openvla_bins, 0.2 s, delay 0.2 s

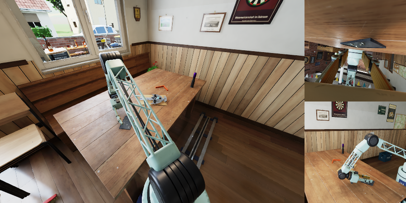R -229 162 871, 50 72 -48, 85 -31 42, 60. Base. Head -56 37. Camera 1456, 0 -80 -60

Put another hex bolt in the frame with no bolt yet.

129 131 130 128 129 129 32 128 128 128 128 128
